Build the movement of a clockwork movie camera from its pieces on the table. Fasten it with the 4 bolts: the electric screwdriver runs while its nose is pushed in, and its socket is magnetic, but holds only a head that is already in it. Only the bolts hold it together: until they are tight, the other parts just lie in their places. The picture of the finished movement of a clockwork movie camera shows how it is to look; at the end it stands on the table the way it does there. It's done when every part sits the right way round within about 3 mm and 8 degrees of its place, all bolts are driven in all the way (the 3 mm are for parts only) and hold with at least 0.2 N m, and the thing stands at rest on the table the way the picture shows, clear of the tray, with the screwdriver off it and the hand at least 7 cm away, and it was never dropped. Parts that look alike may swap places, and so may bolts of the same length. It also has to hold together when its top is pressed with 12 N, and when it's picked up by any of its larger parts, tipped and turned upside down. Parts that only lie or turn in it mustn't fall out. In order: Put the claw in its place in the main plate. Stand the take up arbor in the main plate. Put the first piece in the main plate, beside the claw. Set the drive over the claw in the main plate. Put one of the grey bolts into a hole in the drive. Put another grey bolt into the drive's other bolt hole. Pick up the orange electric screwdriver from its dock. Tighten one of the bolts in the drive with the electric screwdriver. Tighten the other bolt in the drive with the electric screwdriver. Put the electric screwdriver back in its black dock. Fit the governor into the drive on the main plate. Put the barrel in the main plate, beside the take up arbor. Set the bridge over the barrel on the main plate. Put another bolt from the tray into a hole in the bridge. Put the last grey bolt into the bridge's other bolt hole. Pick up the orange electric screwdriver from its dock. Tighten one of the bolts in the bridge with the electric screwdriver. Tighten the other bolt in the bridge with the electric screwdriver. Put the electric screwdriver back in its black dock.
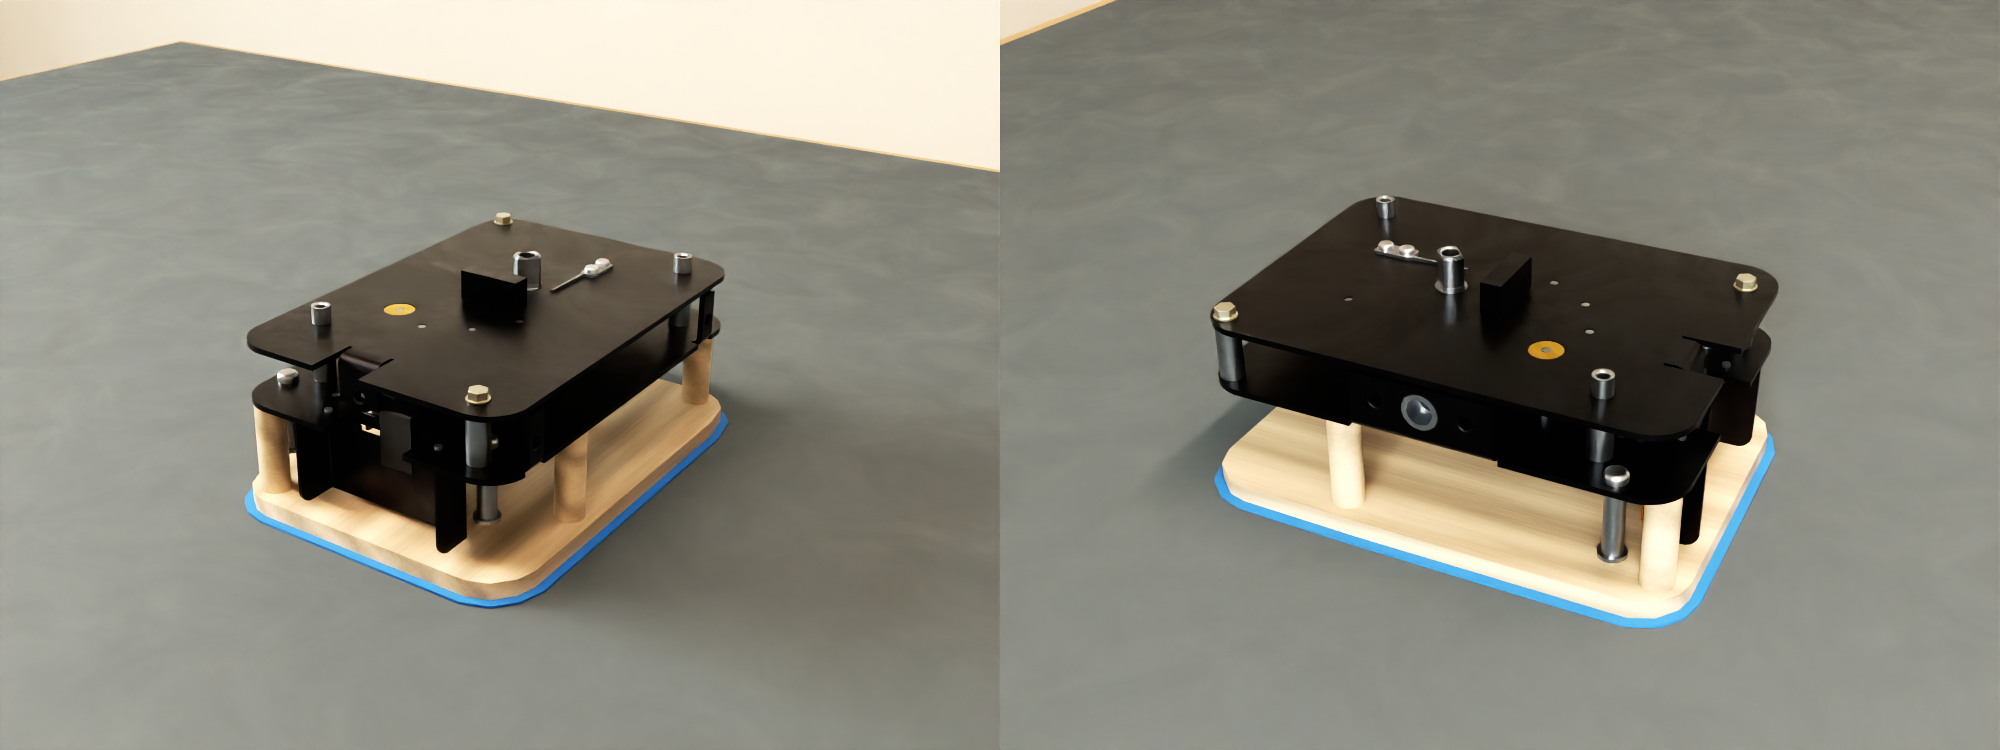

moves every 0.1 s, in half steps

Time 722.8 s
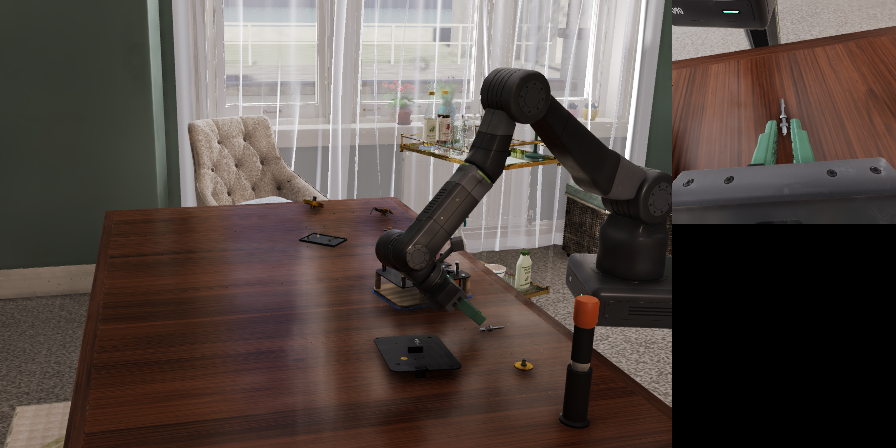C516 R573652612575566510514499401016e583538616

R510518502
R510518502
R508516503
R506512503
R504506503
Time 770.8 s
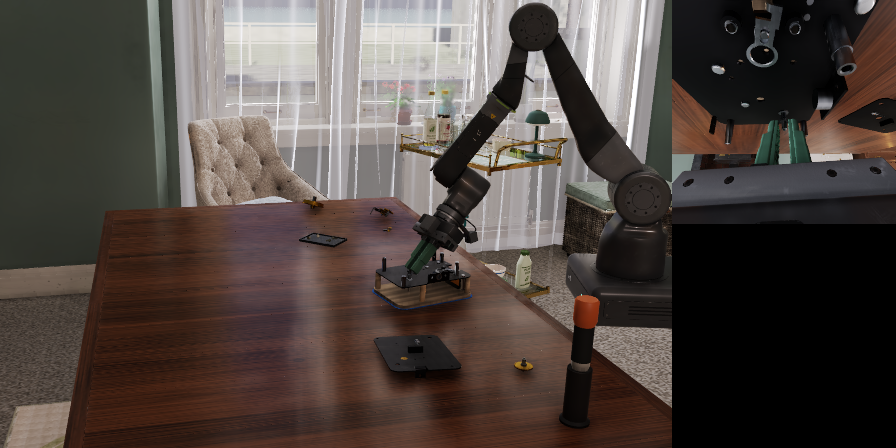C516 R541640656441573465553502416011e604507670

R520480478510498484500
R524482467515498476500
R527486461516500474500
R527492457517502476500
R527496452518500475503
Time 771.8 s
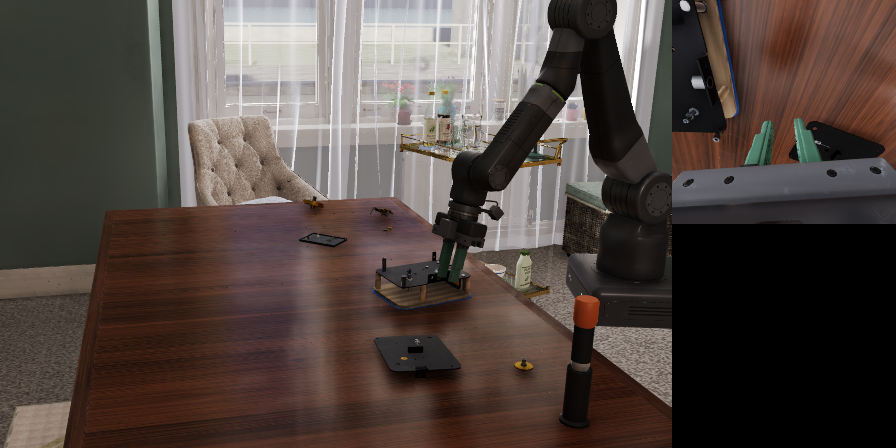C516 R558635625481597488556501417025e618500637

R546504406507500487504
R545506404506500490500
R543506405503500494500
R543506410502498495500
R544508411502498495503
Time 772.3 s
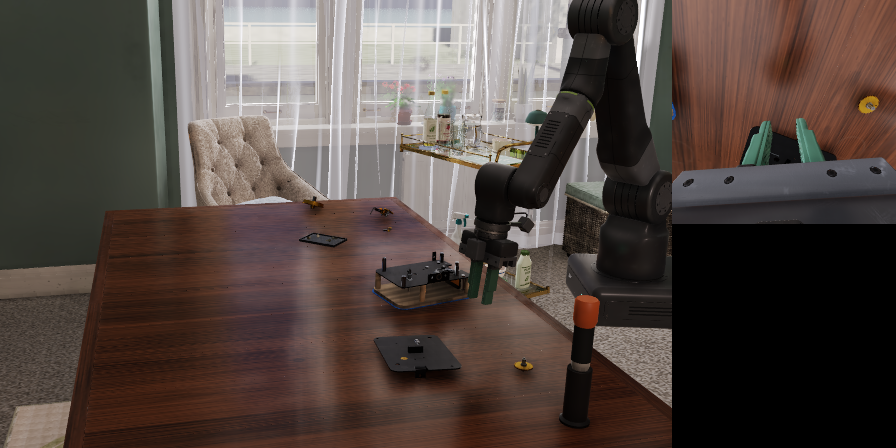C516 R570637599489599494556501417029e624502622

R546510411503500492500
R546512411503500492500
R543516414503498492500
R538522421504498491500
R528526438503500492500
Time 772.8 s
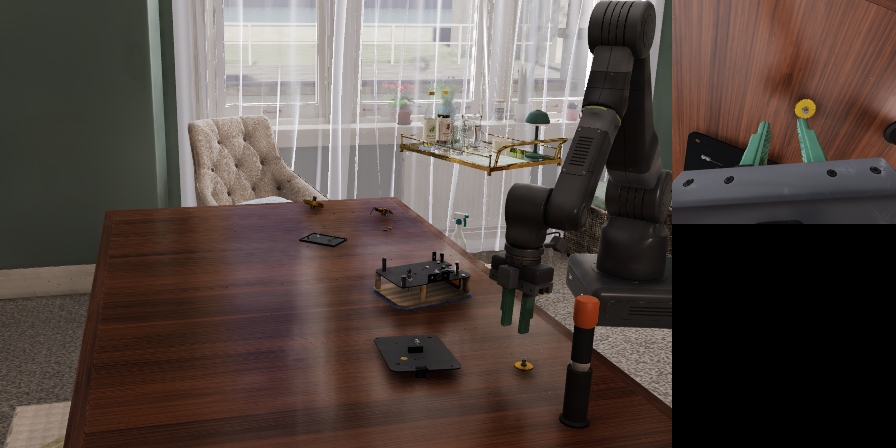C516 R582642574496600498557501418032e627507606

R518528457502500495500
R510522477502500495500
R504514491
R500508500
hold
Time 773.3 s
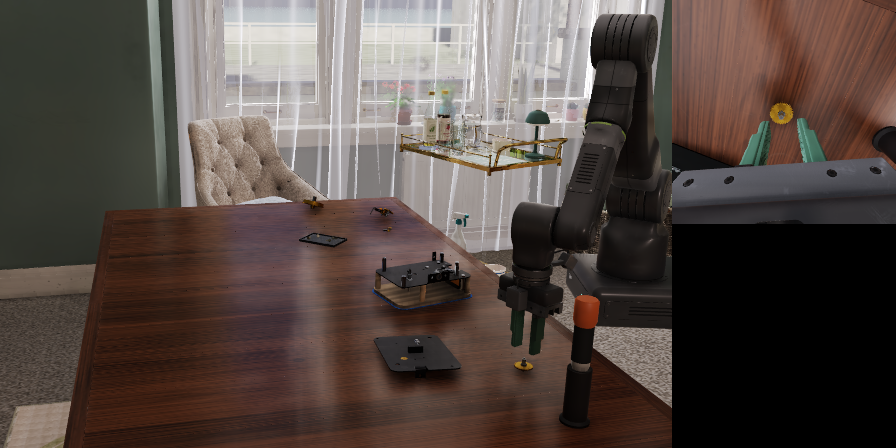C516 R585647567500600500557500418032e626512600

hold
hold
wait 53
R501500502500500500492
R502502504
R501506506500500500484
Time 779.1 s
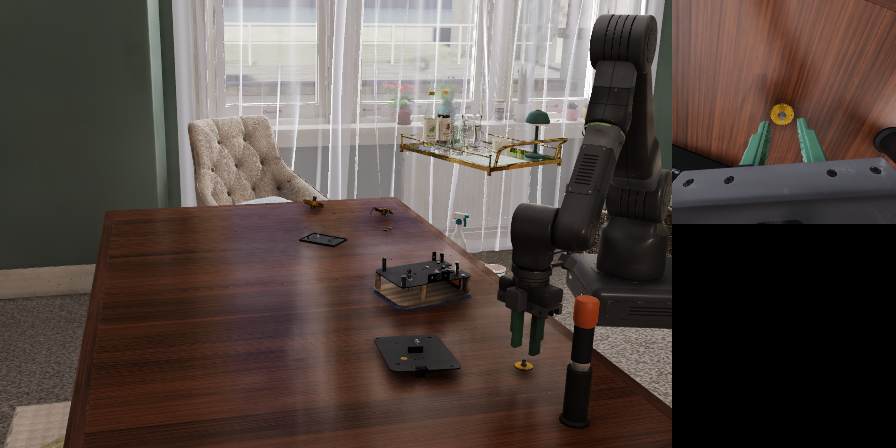C516 R585648568500600500557500418026e626512600

R502508508
R502510508
R503516505
R502518504
R501518502
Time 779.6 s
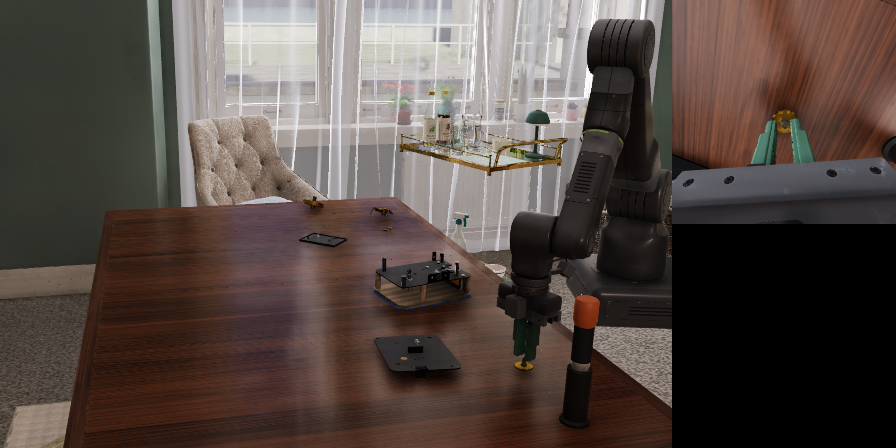C516 R585652569500600500557500418016e624514598

R500516500
R500512500
R500508500
hold
hold
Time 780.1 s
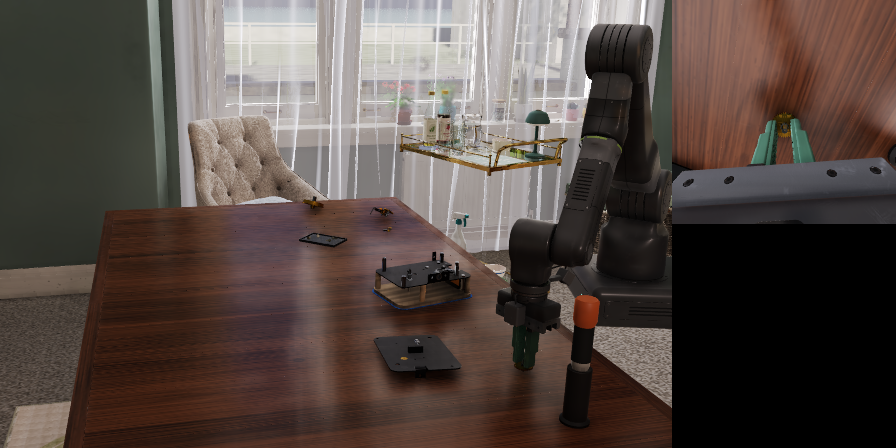C516 R585655569500600500557500418016e623516596

R501498502498500501484
hold
hold
hold
hold
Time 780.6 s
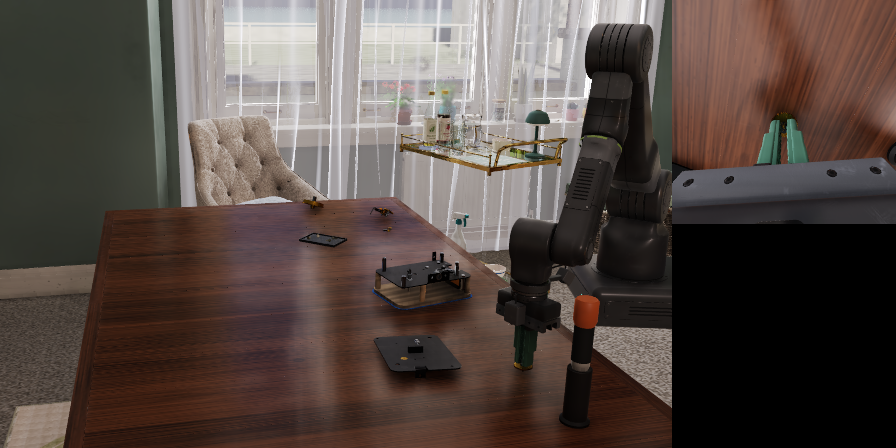C516 R585655569500600499557500418007e623516597

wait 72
R501498502
R499494503
R498486505
R499476507500498500500
R498468517500492500500
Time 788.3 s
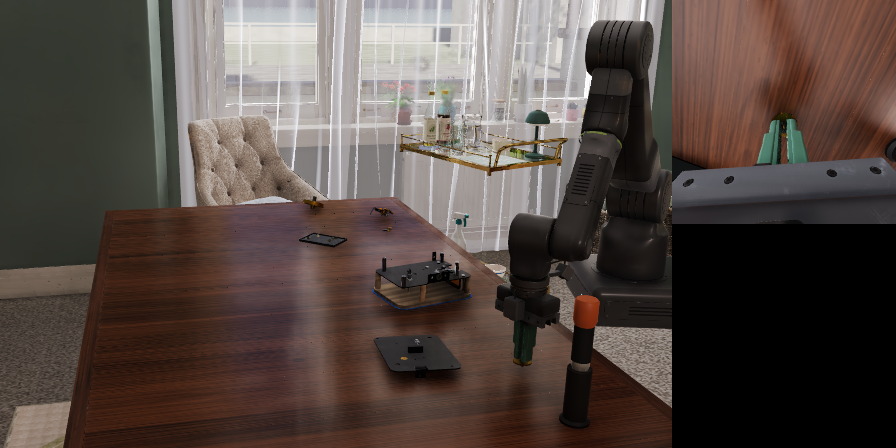C516 R584652570500600499557500418007e624514598

R492460536500484500500
R484456556500476500500
R476454571500470500500
R472456580502464499500
R470462586502462499500
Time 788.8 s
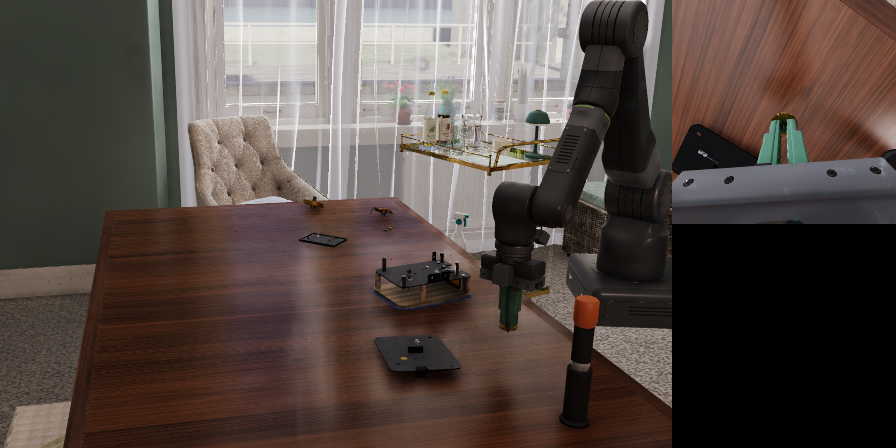C516 R579640585500600499576499435007e624506612

R470470590501460502500
R469474595501458502500
R469476600500458500500
R468478598500458500500
R470482597501458502500
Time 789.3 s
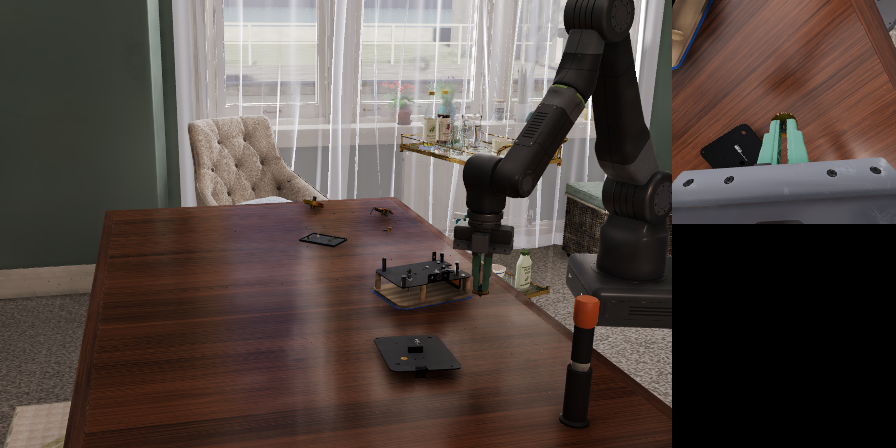C516 R570633611501600499595499469007e622500628

R471484599503456501500
R469488600502456499500
R468492598500458500500
R469496595501458502500
R469500595501456502500
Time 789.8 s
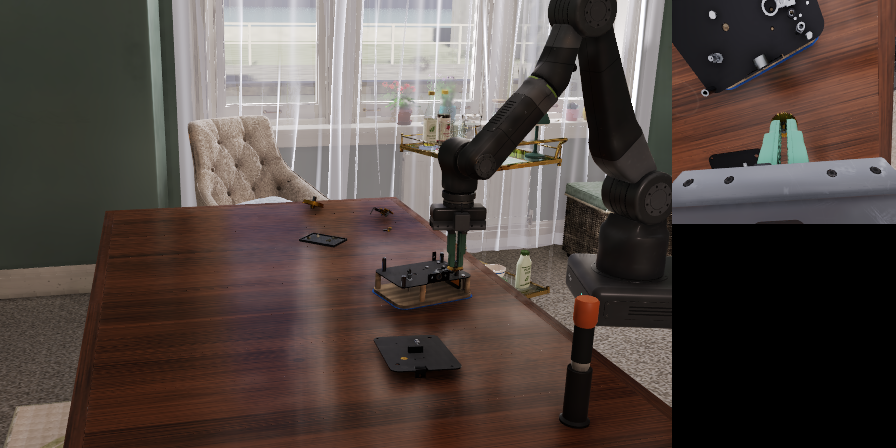C516 R562631639501600499599499510007e618499641

R468504598500456500500
R471508599500456500500
R472514598501458502500
R475518590503462501500
R476522576503466501500
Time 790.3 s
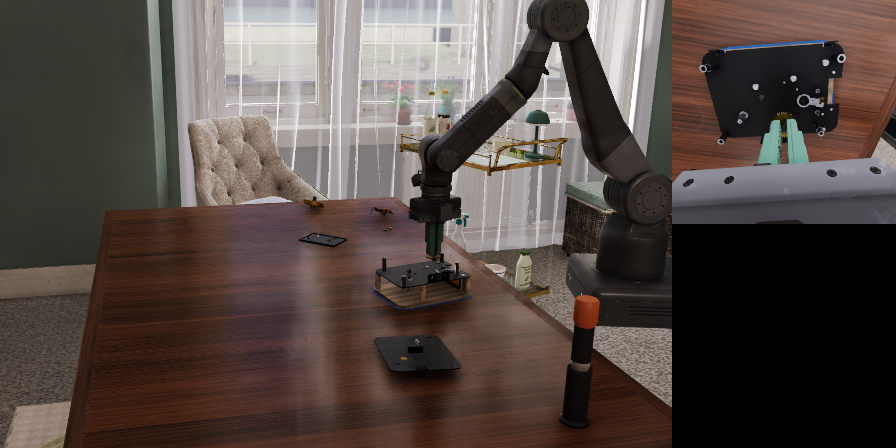C516 R553634665501600499587499549007e609502653

R480524553501474502500
R486522534501484502500
R495518516
R500512504500498500500
R501504502
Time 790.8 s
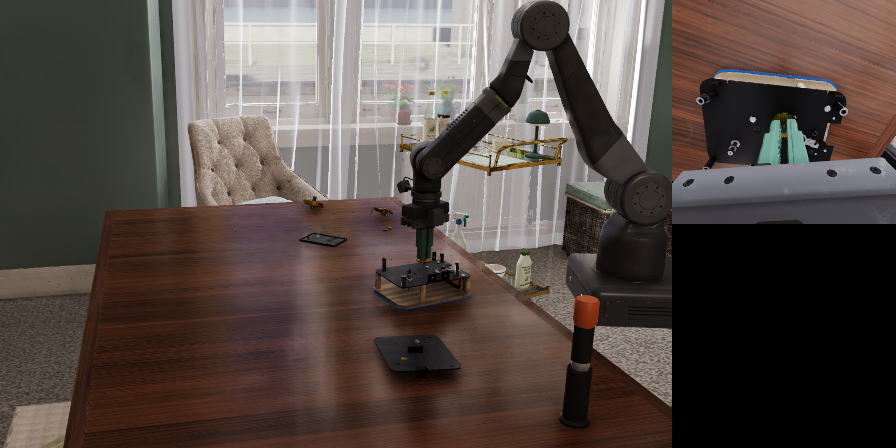C516 R550639674501600500580499560007e603506658

hold
hold
R502498499
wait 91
R502500499
R503504496499500503500
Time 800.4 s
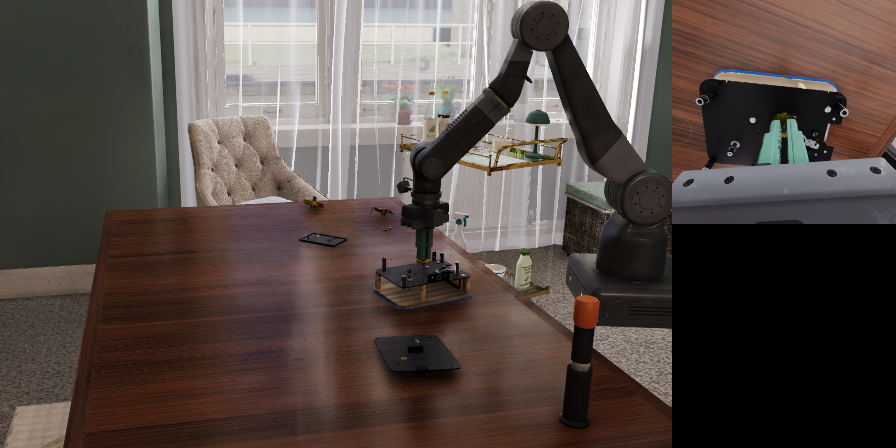C516 R550640674501600500580500560007e603506658

R503506496
R503506496
R502504499500498500500
hold
hold
R502498499
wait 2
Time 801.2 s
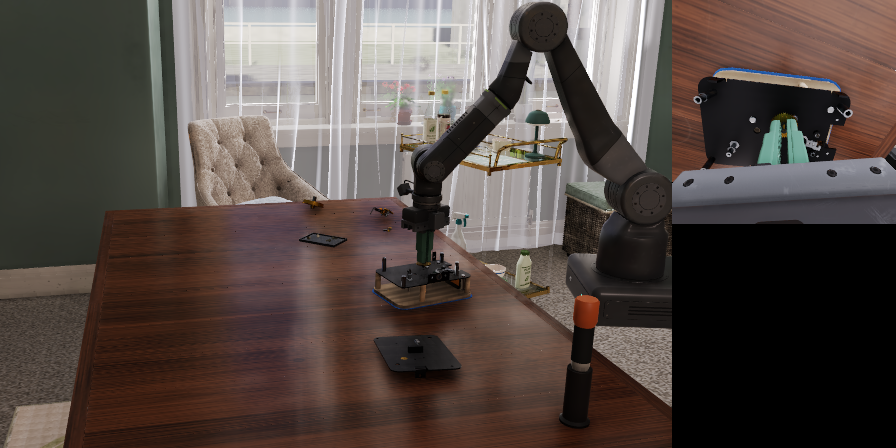C516 R550641673500600499579501561007e602507657

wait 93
R503500501
R503502501
R503504501
hold
R503502501
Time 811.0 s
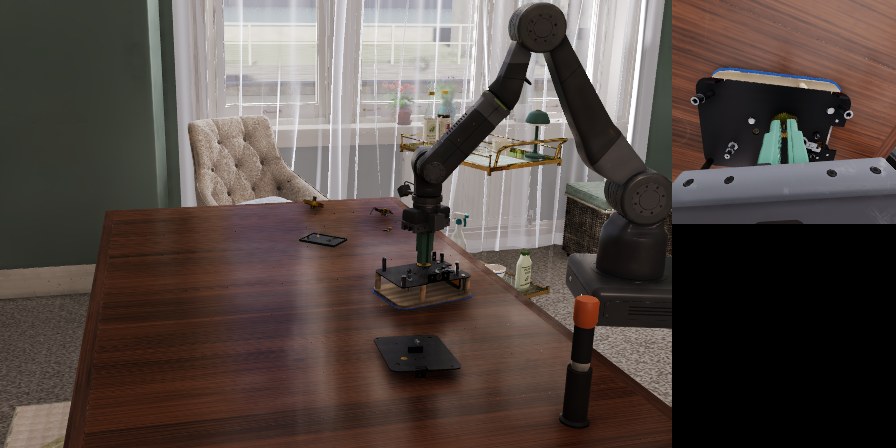C516 R550642673500600499579501561007e601507657

R502500499
R502500499
R502502499
R502502499
hold
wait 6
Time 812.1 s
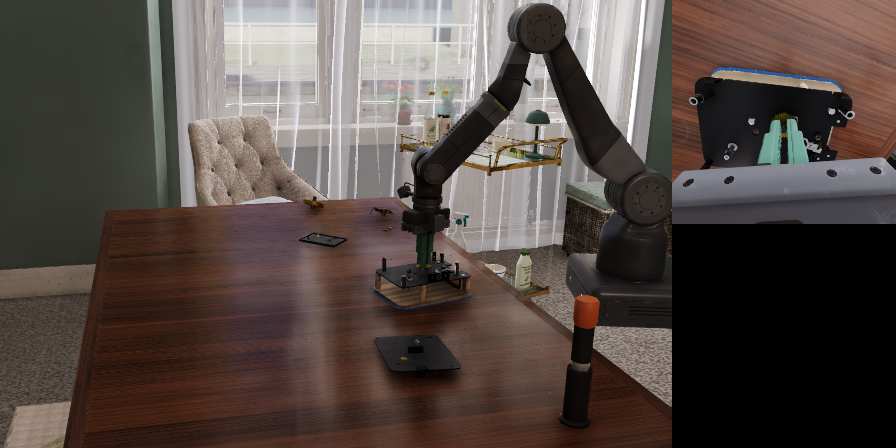C516 R550642673500600499579501561007e601508657

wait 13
R500500500500500500515
R500500500500500500505
hold
hold
hold
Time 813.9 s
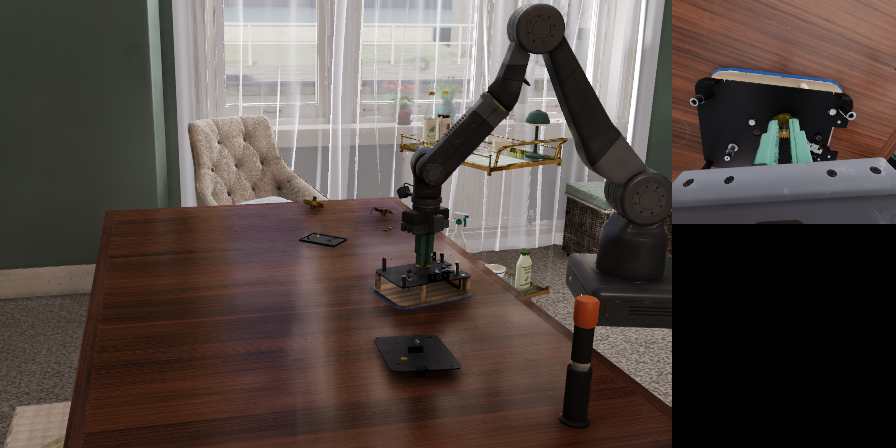C516 R550643673500600499579500561012e601508657

hold
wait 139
R502494499
R502486499
R502476499
R500470500
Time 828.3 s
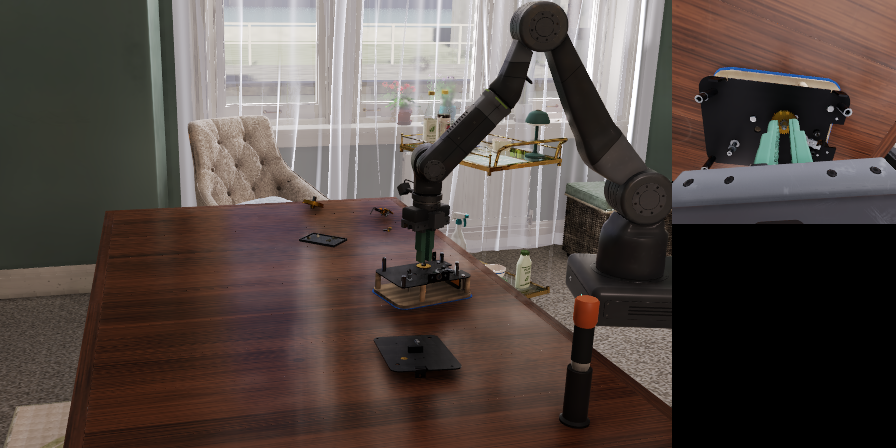C516 R550640673500600499579501561012e603506657

R500464500
R502466499
R503474501
R501482502
hold
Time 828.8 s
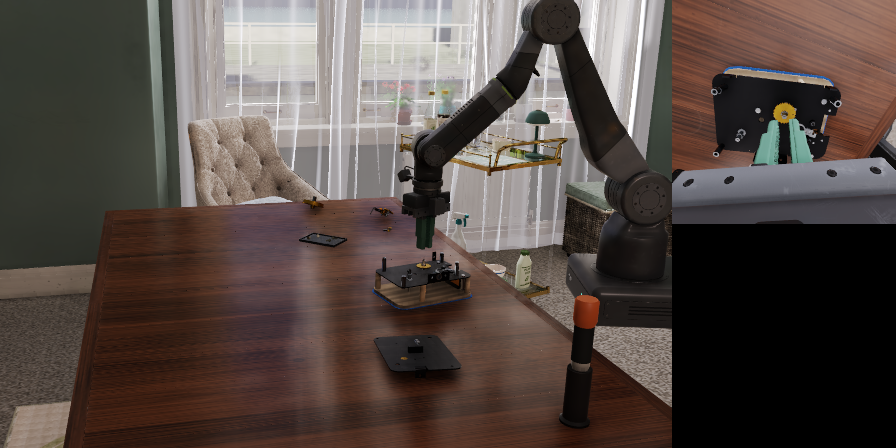C516 R550632673500600499579501561012e608503657

hold
hold
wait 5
B501497500
B503486500
B506471499
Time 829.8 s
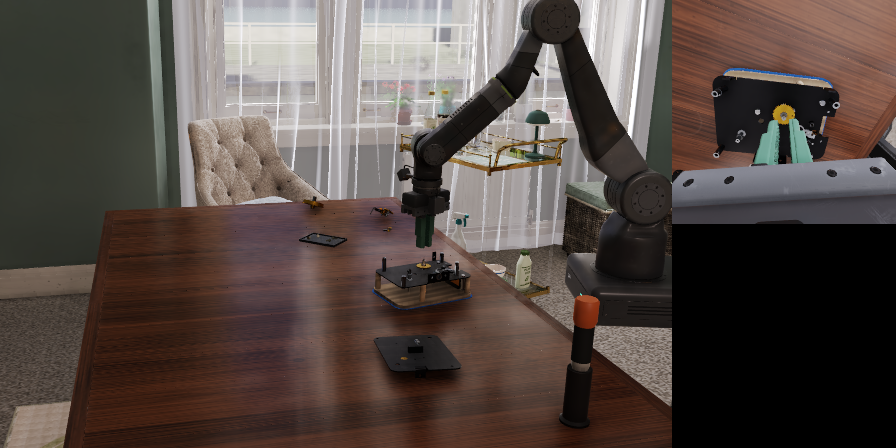C516 R550632675500600500579500561012e608503660

B509458499
B511451499
B511449499
B510453499
B508462500
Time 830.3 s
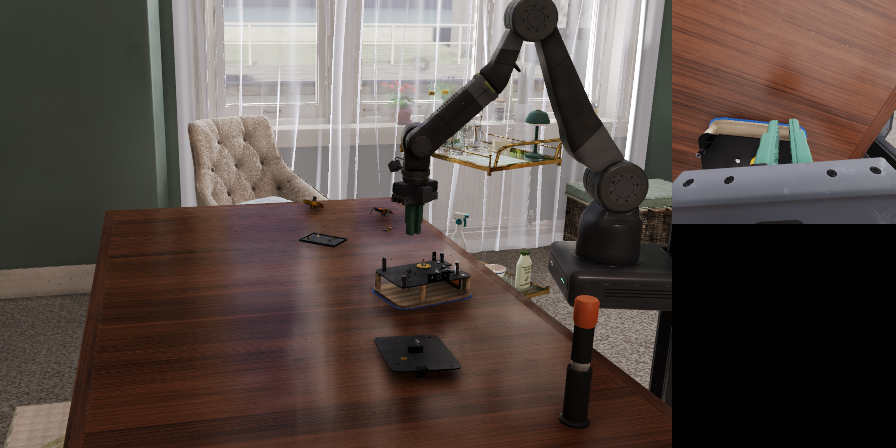C516 R546632702500600499579501561012e604503686

B505475500
hold
hold
hold
hold
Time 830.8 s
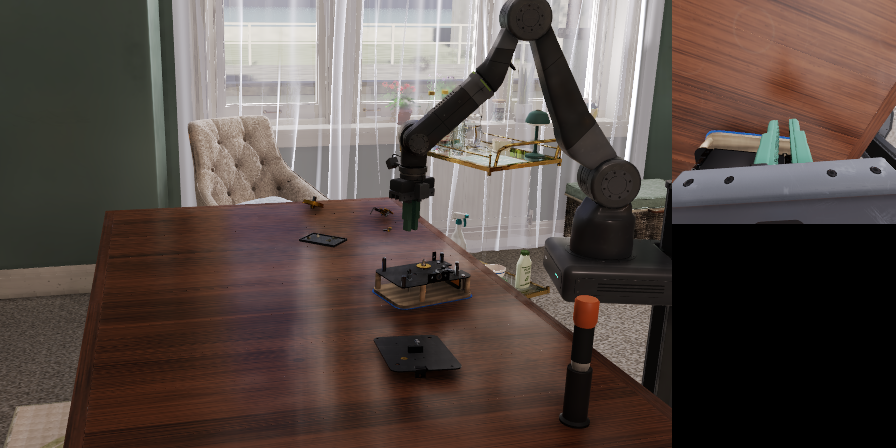C516 R545632708500600499579500561012e603503692

hold
hold
hold
hold
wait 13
R502498504500502500505
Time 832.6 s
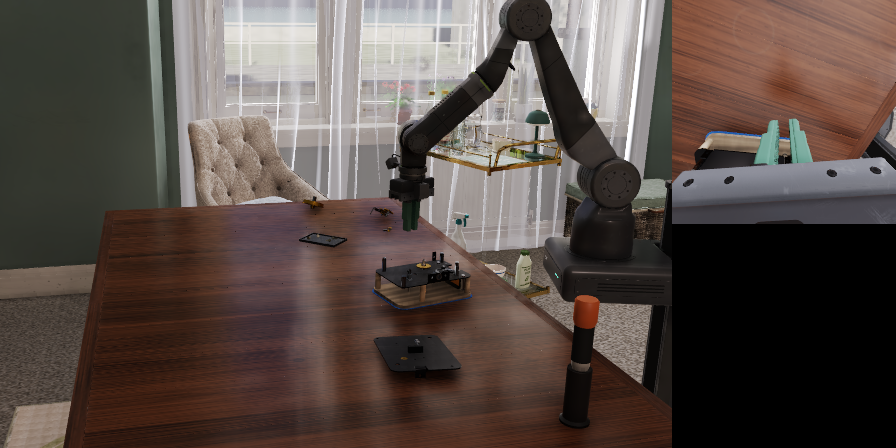C516 R545632708500600499580500561012e603503692

R504498512498504501500
R504496525499510503506
R500494547497520504500
R498494569496528505506
R497494585494534505500
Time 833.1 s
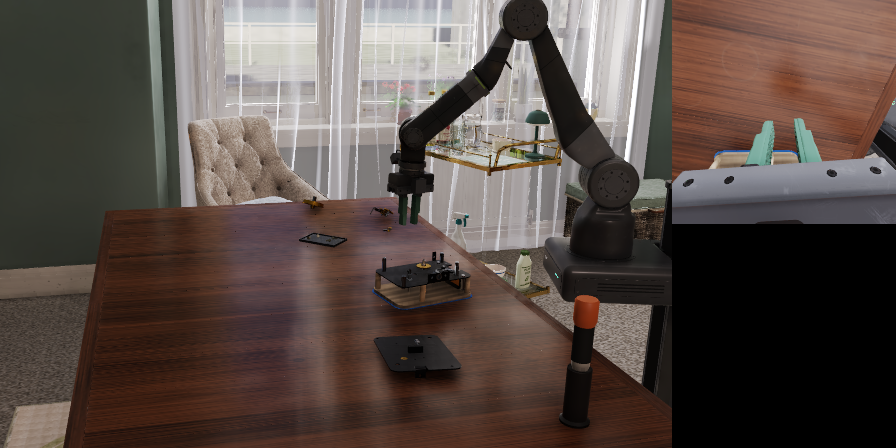C516 R545631721497600497589505545024e604503698

R496496592492538506505
R493498594491538505500
R494500596491538505506
R497500597491540505500
R498500596491540505506
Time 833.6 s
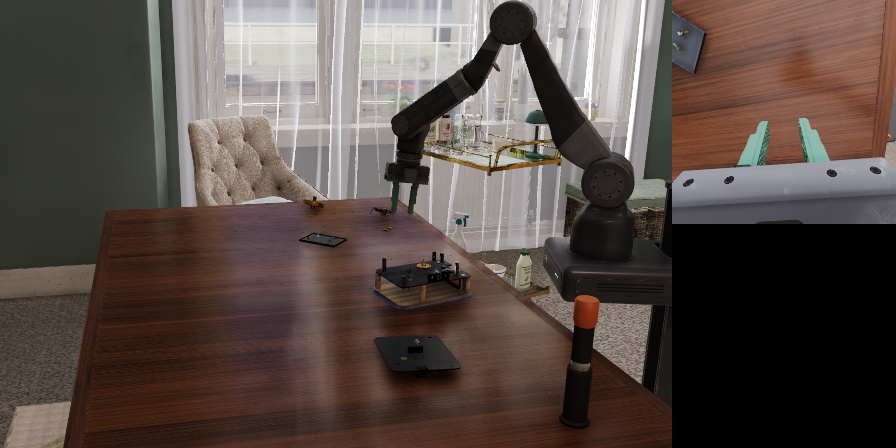C516 R543631748489599490599511508041e602506714

R497502594491538505500
R498506591490538503506
R498506591489538501500
R500506590489538501505
R504506593488538502500
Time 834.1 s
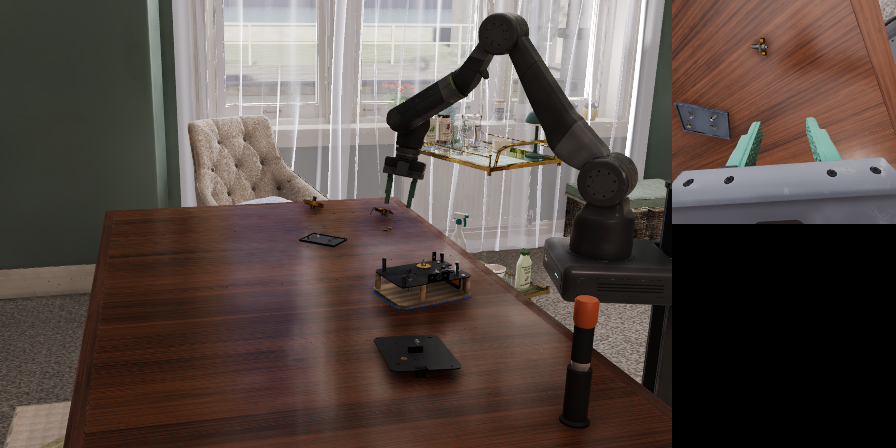C516 R543633774483597484595512471052e601513730

R505508597488538502506
R503510600488538502500
R500510599487536500505
R500514595487536500500
R502518589487538500503
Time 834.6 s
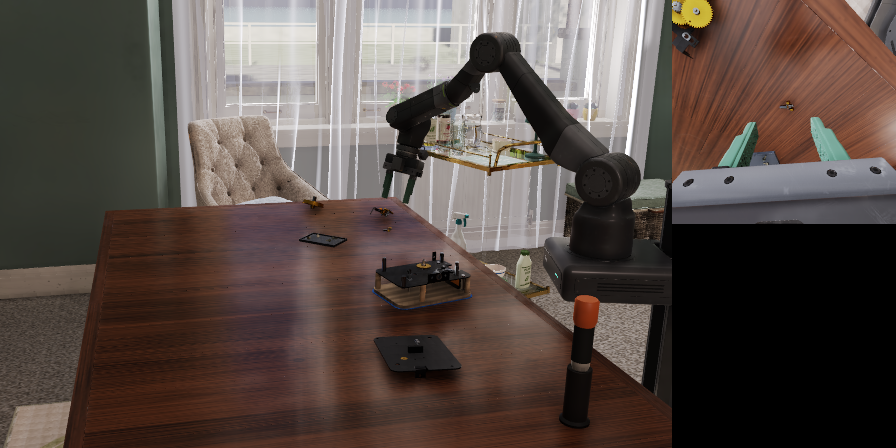C516 R543637802475595479578506438066e600525749

R501516588486538498500
R499514589484536499500
R498518591484536499500
R499524593484536499500
R496526588484534499500
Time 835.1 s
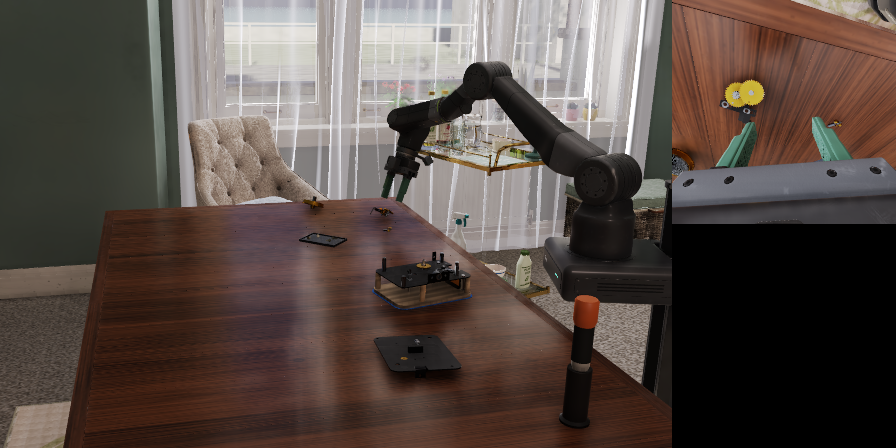C516 R542643828469591474551493414066e600545767

R496526579486530498500
R496524561490524498500
R498520539493516499500
R499514519496508500500
R498508505
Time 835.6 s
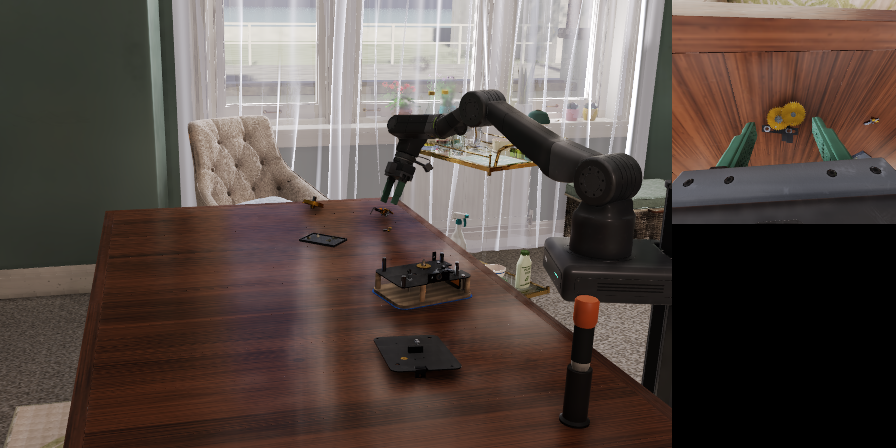C516 R541649840466589471537485408066e600564777

R500502500
hold
hold
R501498497
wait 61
R501498497500500500503
R499500494
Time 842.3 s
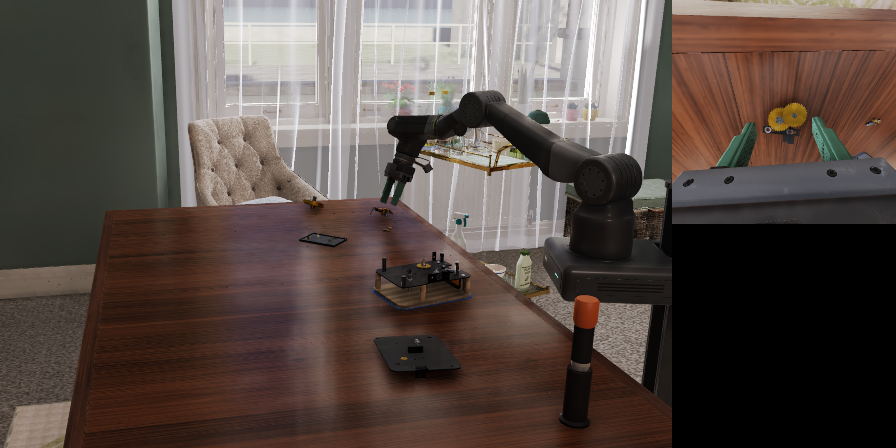C516 R541649840465589471537485408066e600565777

R497502490500500500497
R495508487
R495516487
R496520488
R496520493
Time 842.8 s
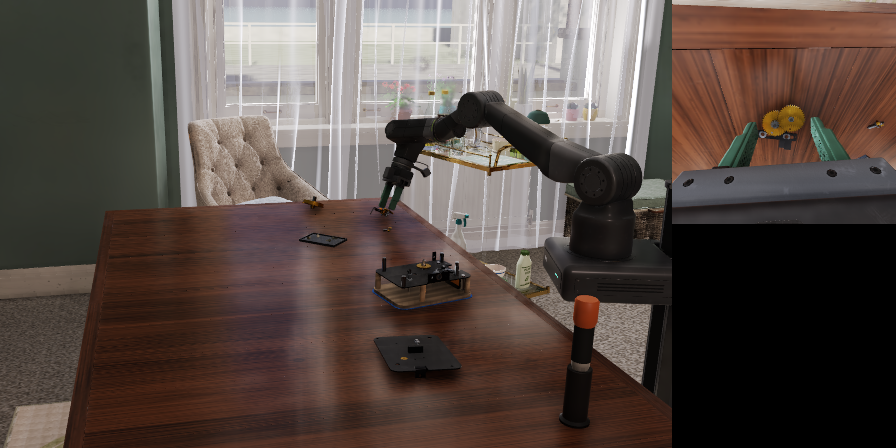C516 R540653838466589471537485408063e598565776

R498514496
R499508498
hold
hold
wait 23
R504498498500500500460
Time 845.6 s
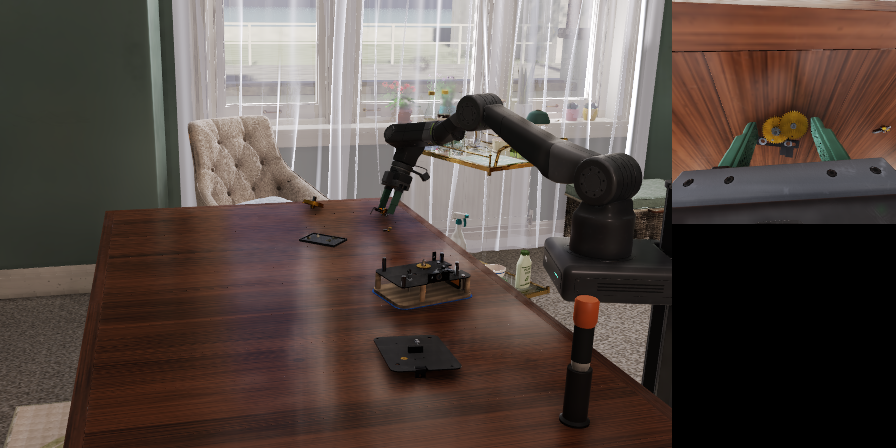C516 R539656837465589471537485408063e598567777

R504500498500500500460
R504498498501500502460
hold
hold
R501498497
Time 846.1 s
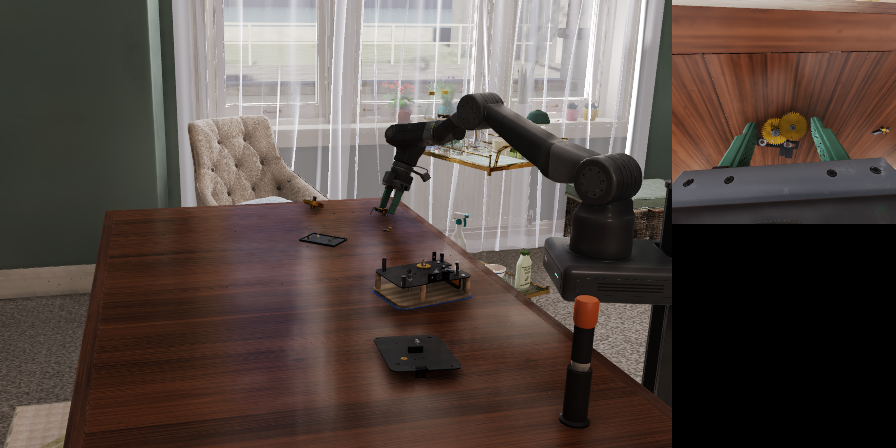C516 R539656837465589471537485408063e598566777

hold
hold
R502498499500500500490
R502498499500500500490
R502498499502502499490
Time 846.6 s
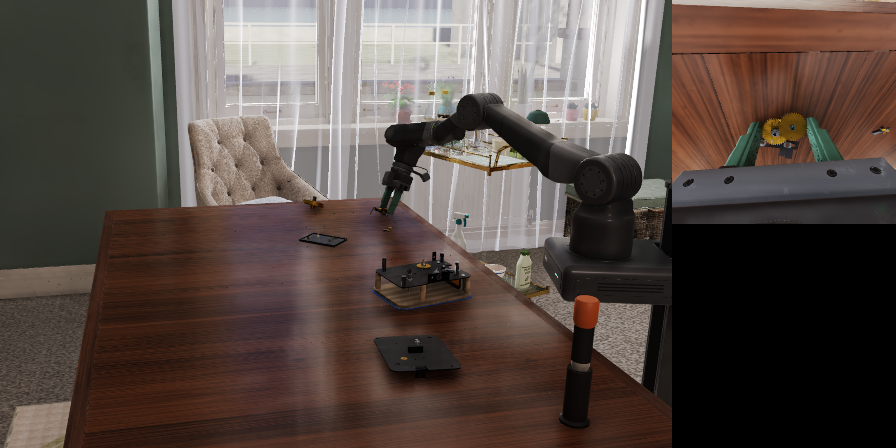C516 R539656837465589471537485408053e598567777

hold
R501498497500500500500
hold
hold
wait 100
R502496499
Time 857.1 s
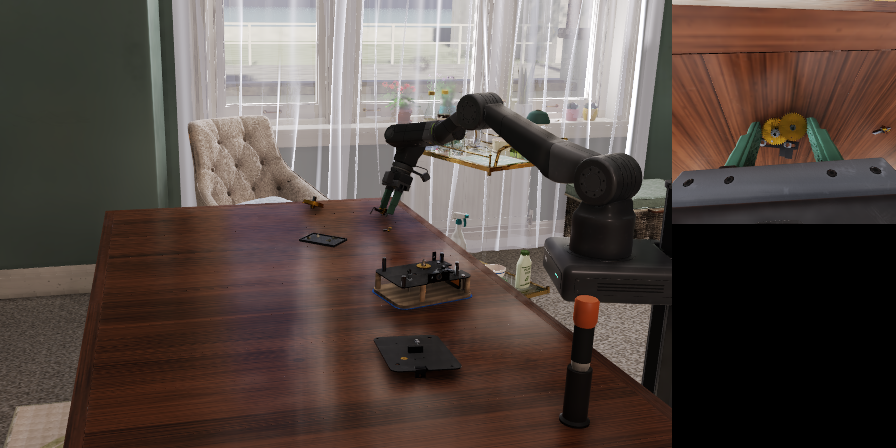C516 R539656837465589472536485408053e598566776

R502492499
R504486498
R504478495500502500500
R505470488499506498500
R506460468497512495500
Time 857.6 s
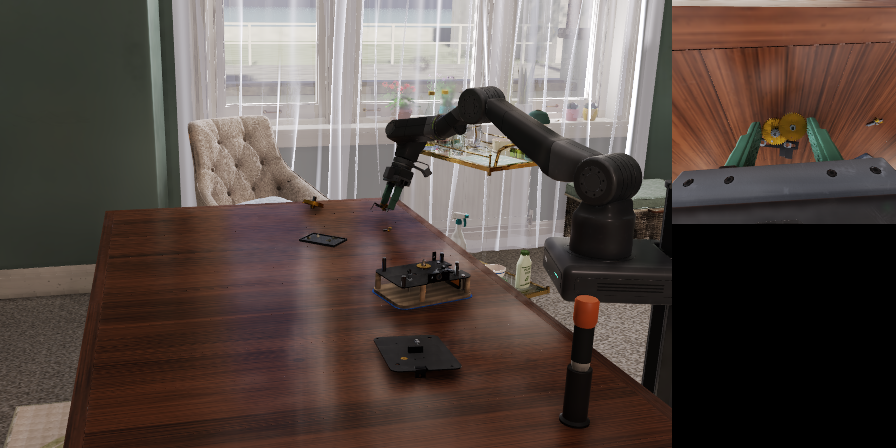C516 R540651836465590472533484407054e599562775

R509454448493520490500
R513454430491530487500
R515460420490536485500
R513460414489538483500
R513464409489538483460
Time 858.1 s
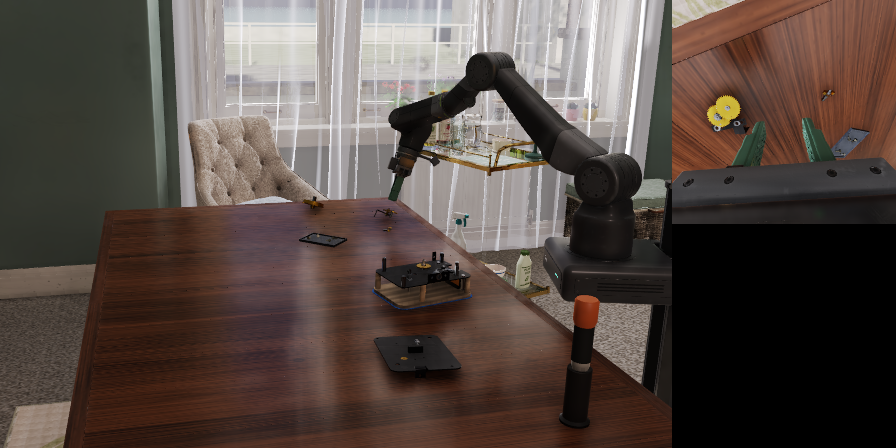C516 R543640815469591475500473404043e600538763

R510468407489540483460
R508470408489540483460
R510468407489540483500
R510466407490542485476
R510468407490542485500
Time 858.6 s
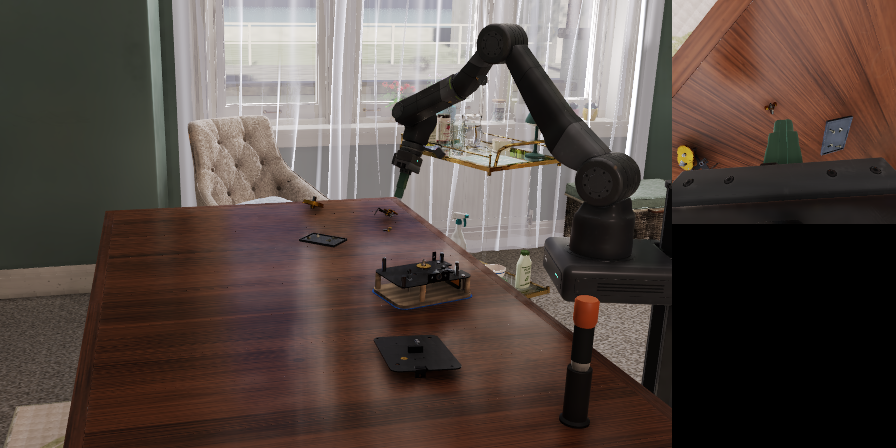C516 R545631789473594477458467415000e603519745

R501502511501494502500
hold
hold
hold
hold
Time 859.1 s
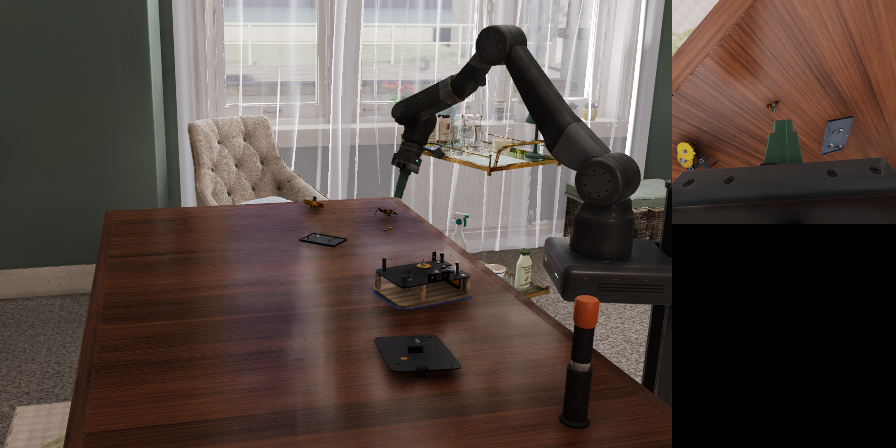C516 R544632793472593477464468412000e603520746

hold
hold
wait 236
R502498499500500500514
R503498505501496502507
R501500515502492504516
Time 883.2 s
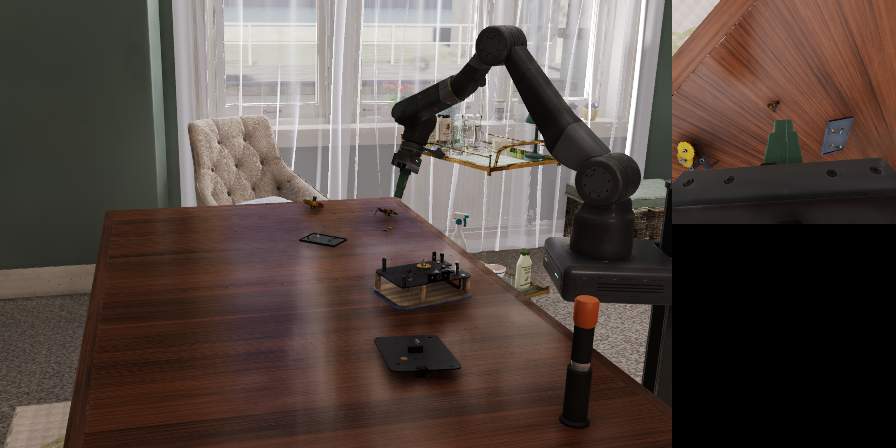C516 R545633794472593477466468412000e603521747

R500502530504486507500
R498506544506478508533
R499510559507472510500
R500516568507468514540
R502518573508466516524
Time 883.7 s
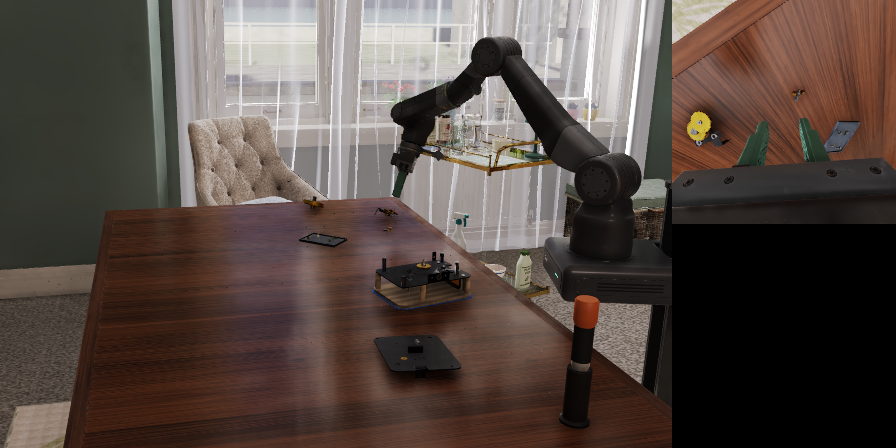C516 R544635808469592475489470405044e602529756

R503518575510466515517
R502520573509468513500
R499524571509468513505
R500528565510470515500
R502530560509472513500
